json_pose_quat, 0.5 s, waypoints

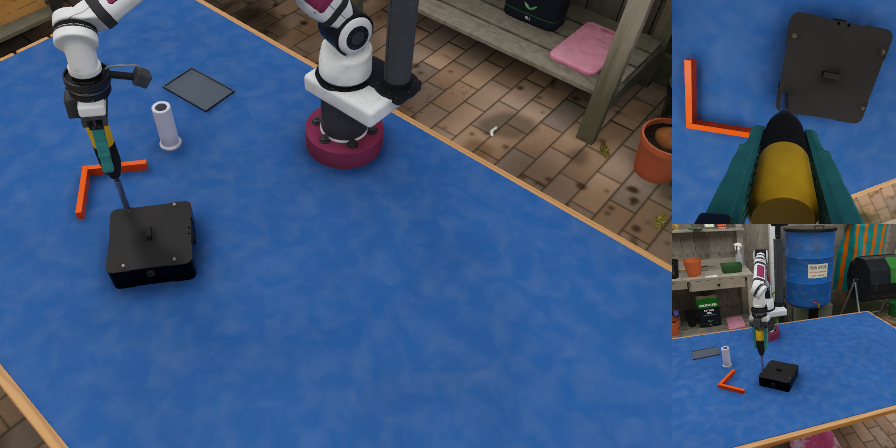R 462 -136 195, 8 -3 -100, 55 83 2, 36. Camera 776 697 961, -47 -44 -77, -68 73 0
{"arm": {"position": [0.462, -0.136, 0.195], "rotation": [0.043, 0.288, 0.956, -0.005], "gripper": 0.036}}

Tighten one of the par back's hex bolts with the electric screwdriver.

{"arm": {"position": [0.462, -0.139, 0.225], "rotation": [0.043, 0.310, 0.950, -0.006], "gripper": 0.000}}
